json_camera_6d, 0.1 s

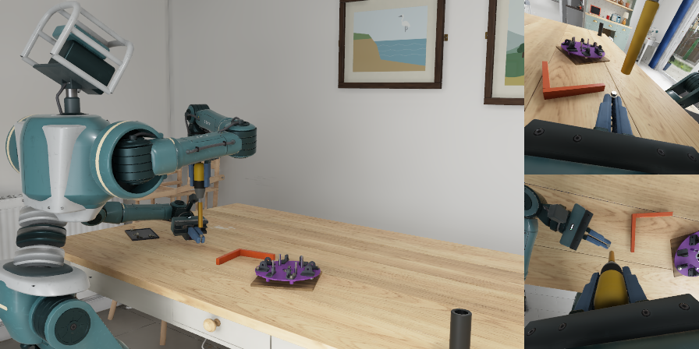R -190 25 1905, 0 99 15, 95 5 -32, 36. L -196 202 1957, 44 37 -82, -89 2 -46, 4. Base. Camera 543, 0 -99 -14
{"right": {"position": [-0.190, 0.025, 1.905], "rotation": [0.327, -0.141, 0.935, 0.945, 0.047, -0.323], "gripper": 0.036}, "left": {"position": [-0.196, 0.202, 1.957], "rotation": [0.149, -0.930, -0.335, -0.886, 0.025, -0.463], "gripper": 0.004}, "base": [0.000, 0.000, 0.000]}

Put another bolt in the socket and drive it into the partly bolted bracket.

{"right": {"position": [-0.190, 0.024, 1.904], "rotation": [0.327, -0.141, 0.935, 0.945, 0.048, -0.323], "gripper": 0.000}, "left": {"position": [-0.189, 0.191, 1.944], "rotation": [0.099, -0.941, -0.324, -0.891, 0.061, -0.450], "gripper": 0.000}, "base": [0.000, 0.000, 0.000]}
